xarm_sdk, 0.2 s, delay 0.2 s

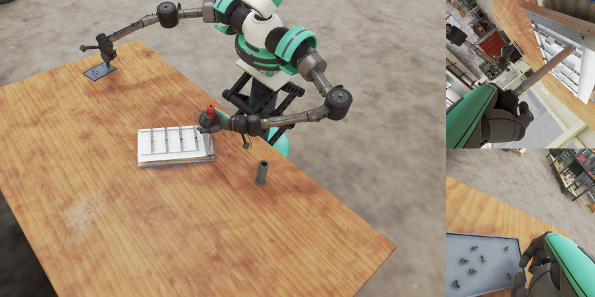R 567 -577 32, -4 1 -100, -41 -91 0, 1, tips 17 35 106, 18 59 108, 6 43 74, -10 40 66, -22 39 59. L 597 193 189, 93 -36 -11, 37 92 15, 0, tips 35 -64 103, 20 -38 68, 6 -36 68, -9 -32 63, -22 -31 61. Base. Camera 1183 938 1115, -48 -48 -74, -75 66 6
right.set_servo_cartesian([567.0, -577.0, 32.3, 179.7, 2.4, -24.1])
right.set_gripper_position(7)
right.move_thumb(17.1, 35.4, 106.3)
right.move_index(18.4, 58.9, 107.7)
right.move_middle(6.2, 43.3, 74.2)
right.move_ring(-10.3, 40.5, 65.6)
right.move_little(-21.6, 39.3, 59.5)
left.set_servo_cartesian([596.7, 192.7, 188.9, 124.9, 79.3, 103.5])
left.set_gripper_position(0)
left.move_thumb(35.3, -63.9, 102.9)
left.move_index(20.0, -37.8, 67.5)
left.move_middle(5.7, -36.2, 67.6)
left.move_ring(-9.3, -32.4, 63.2)
left.move_little(-22.0, -30.8, 60.9)
base.move(0.0, 0.0, 0.0)

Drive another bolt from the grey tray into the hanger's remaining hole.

right.set_servo_cartesian([566.8, -576.7, 2.3, 179.9, 1.9, -24.1])
right.move_thumb(17.1, 35.3, 106.3)
right.move_index(18.4, 59.0, 107.7)
right.move_middle(6.1, 43.3, 74.3)
right.move_ring(-10.3, 40.5, 65.7)
right.move_little(-21.4, 39.4, 59.0)
left.set_servo_cartesian([596.4, 192.5, 189.3, 126.1, 79.1, 104.6])
left.move_thumb(34.7, -65.3, 102.1)
left.move_index(20.7, -45.3, 56.0)
left.move_middle(5.6, -46.3, 58.8)
left.move_ring(-10.5, -42.3, 55.2)
left.move_little(-21.8, -38.9, 47.9)
base.move(0.1, 0.1, 0.0)
